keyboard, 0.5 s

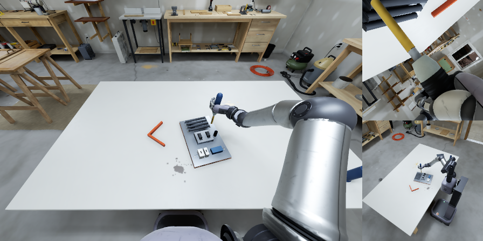R 194 464 531, 0 9 100, -99 17 -2, 0, tips 14 55 98, 17 60 104, 4 31 101, -11 49 102. Base. Head 0 50. Camera 1409, 0 76 65, 100 0 0

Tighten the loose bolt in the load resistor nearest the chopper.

> f5 s1 middle 0 -1 -1
